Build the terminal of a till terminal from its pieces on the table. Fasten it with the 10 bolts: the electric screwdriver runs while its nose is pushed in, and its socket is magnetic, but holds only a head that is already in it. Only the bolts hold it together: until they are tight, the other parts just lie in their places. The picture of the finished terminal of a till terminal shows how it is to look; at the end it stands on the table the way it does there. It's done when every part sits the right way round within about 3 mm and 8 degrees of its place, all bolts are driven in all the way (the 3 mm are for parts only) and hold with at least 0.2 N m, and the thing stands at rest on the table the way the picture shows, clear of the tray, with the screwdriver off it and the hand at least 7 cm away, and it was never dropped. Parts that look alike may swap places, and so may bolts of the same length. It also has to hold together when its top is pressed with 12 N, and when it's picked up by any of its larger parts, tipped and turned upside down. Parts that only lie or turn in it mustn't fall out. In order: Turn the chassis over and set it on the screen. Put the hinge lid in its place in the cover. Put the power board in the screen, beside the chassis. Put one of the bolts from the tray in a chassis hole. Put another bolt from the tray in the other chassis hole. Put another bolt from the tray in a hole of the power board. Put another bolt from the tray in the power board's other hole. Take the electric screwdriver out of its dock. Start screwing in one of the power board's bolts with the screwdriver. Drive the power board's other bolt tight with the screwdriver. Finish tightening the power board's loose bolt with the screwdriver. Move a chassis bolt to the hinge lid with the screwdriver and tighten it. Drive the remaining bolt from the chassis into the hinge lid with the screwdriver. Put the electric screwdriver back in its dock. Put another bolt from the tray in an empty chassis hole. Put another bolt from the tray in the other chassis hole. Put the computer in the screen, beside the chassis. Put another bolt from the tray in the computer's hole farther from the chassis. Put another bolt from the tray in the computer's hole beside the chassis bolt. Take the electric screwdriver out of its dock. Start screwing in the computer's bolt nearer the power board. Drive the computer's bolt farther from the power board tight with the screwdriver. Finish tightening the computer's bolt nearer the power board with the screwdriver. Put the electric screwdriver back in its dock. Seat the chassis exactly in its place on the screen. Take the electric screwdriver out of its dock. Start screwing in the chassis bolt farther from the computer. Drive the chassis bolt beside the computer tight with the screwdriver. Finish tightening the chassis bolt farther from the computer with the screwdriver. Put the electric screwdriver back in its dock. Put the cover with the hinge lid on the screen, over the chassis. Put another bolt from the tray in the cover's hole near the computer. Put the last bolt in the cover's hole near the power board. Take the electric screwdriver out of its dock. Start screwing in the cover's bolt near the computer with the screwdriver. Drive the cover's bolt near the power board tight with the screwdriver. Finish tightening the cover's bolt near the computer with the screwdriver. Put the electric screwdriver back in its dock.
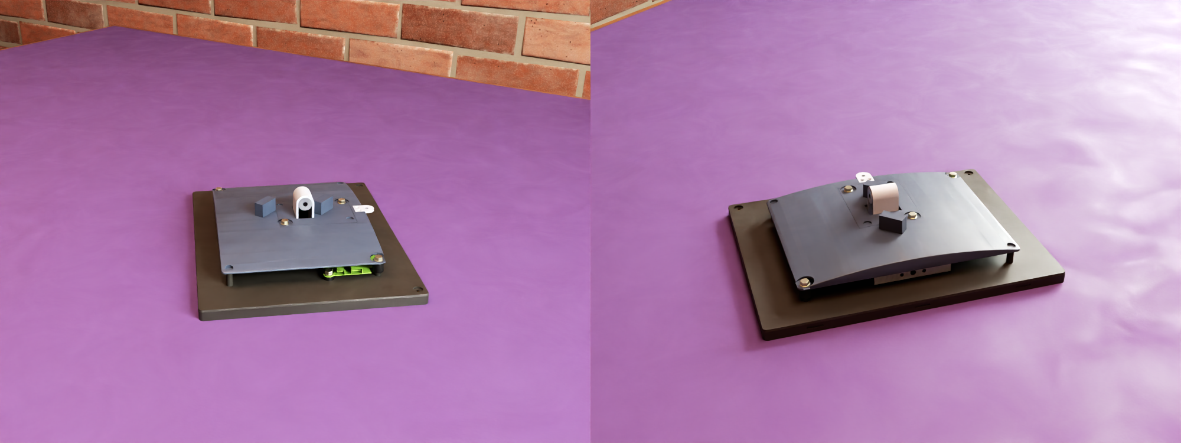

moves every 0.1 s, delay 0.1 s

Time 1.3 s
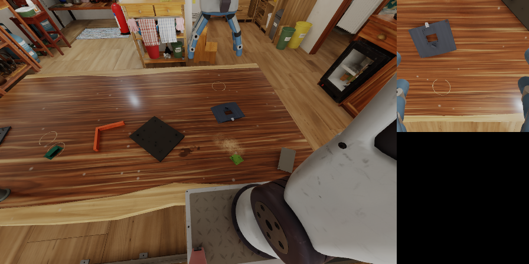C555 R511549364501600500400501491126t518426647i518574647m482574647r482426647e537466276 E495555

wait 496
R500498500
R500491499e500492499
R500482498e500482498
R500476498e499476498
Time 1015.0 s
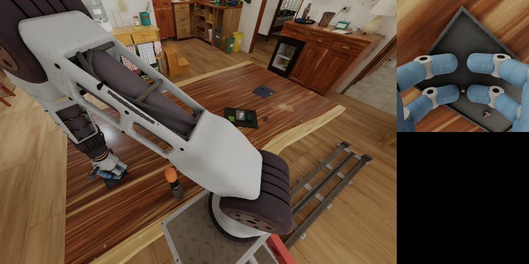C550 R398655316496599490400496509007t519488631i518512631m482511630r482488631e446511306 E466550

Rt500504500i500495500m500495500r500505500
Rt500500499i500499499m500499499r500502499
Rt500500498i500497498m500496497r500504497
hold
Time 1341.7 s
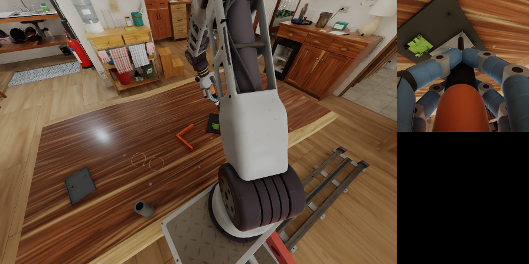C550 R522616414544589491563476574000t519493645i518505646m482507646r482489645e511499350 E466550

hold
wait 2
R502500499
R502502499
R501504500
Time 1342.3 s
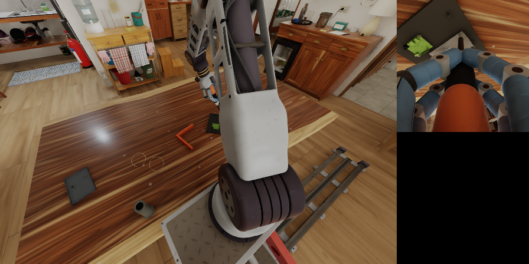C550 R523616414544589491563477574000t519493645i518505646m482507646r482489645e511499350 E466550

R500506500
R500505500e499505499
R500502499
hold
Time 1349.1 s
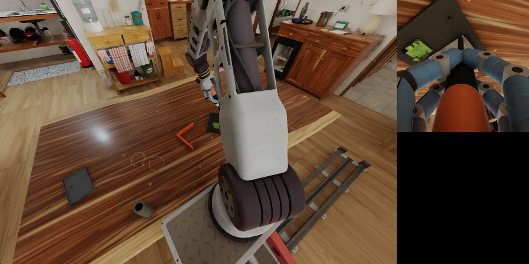C550 R523618414544589491562477575000t519493645i518505646m482507646r482489645e511499351 E466550

hold
hold
hold
R501499500500500501500
R502499500501500502500
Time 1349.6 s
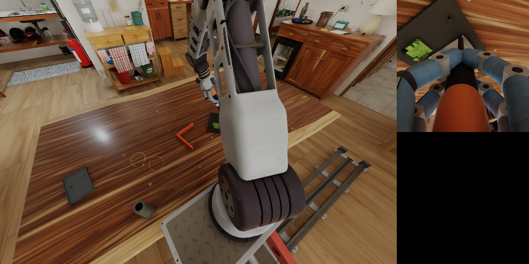C550 R523618414544589491562477575000t519493645i518505646m482507646r482489645e511499350 E466550

R503498499501500503500
R505498498501500504500
R507498499501500505500
R508497499501500506500
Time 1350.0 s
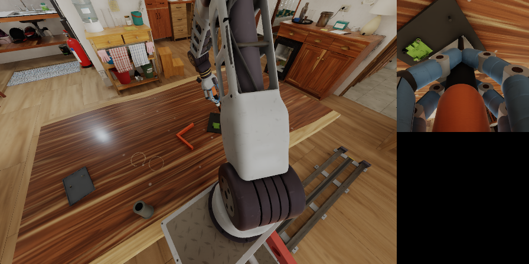C550 R525617413540591492563479575000t519493645i518505646m482507646r482489645e514497349 E466550

R508496498502500507500
R509496498502500508500
R509496498502500508500
R509497498501500509500
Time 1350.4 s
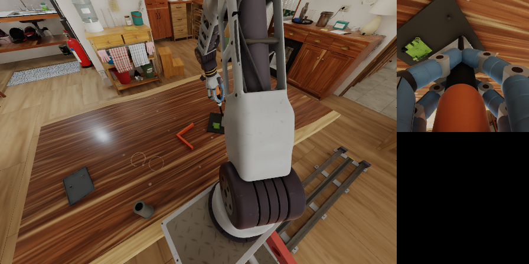C550 R528616413531595494565484574000t519493645i518505646m482507646r482489645e519494346 E466550

R510497498502500509500
R510498498502500508500
R510498498502500508500
R511498498501500508500
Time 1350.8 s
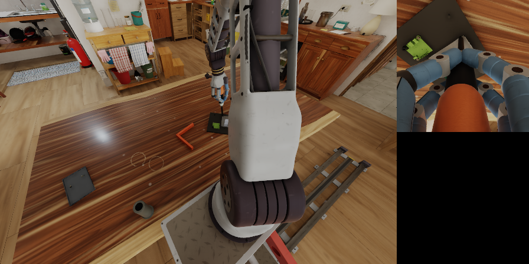C550 R532615412520598496566489574000t519493645i518505646m482507646r482489645e524491343 E466550

R510498498501500508500
R509498498502500508500
R508499499502500507500
R507499499502500505500
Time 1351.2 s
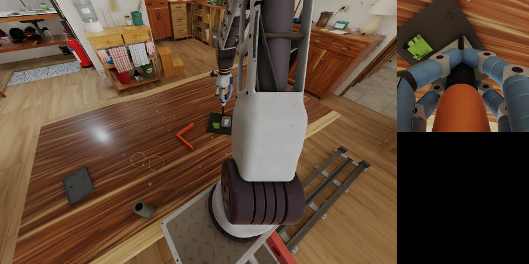C550 R535615411510599498567495574000t519493645i518505646m482507646r482490645e528490342 E466550

R506500499501500504500
R505500499501500504500
R504500499500500503500
hold
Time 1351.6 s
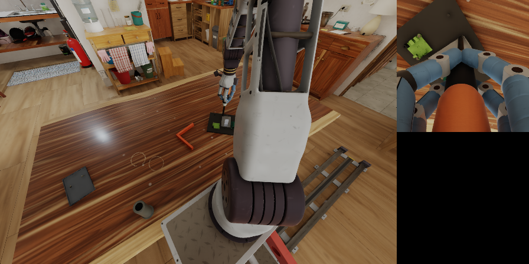C550 R538614411503600500567498574000t519493645i518505646m482507646r482489645e532489341 E466550

R501500500
hold
hold
hold
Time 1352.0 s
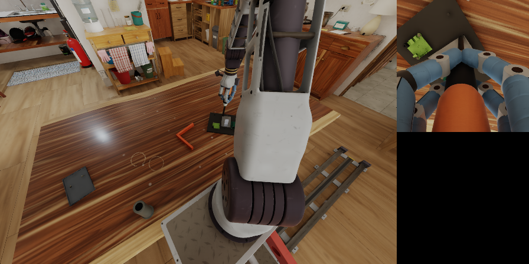C550 R538615411502600500567499574000t519493645i518505646m482507646r482489645e532489341 E466550

hold
hold
R500500499
hold
hold
R500500500
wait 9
R499500500
hold
hold
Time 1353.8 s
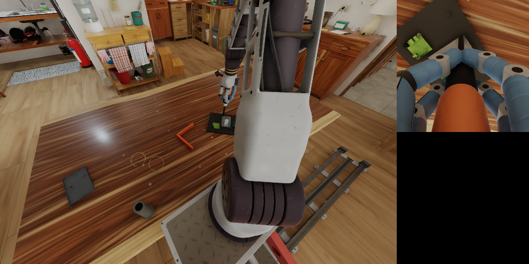C550 R538615411503600500567498574000t519493645i518505646m482507646r482490645e532489341 E466550

Rt499509496
R500500500500500501500
hold
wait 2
R499500500
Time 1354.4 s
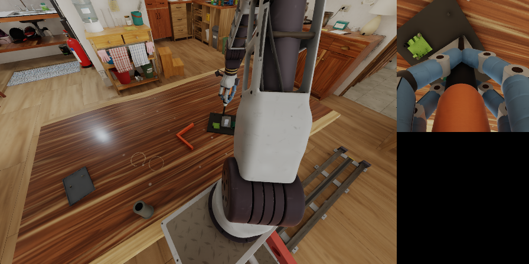C550 R538615411502600500567499574000t519493645i518505646m482507646r482490645e532489341 E466550

hold
hold
hold
hold
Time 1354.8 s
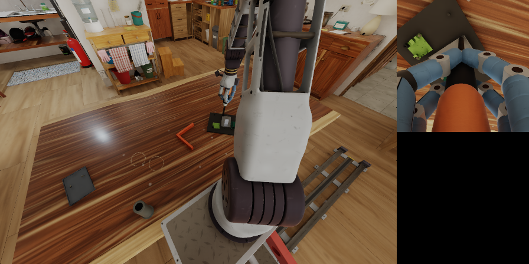C550 R538615411502600500567499574000t519493645i518505646m482507646r482490645e532489341 E466550

hold
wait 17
R500501500
R500504500
R500506500
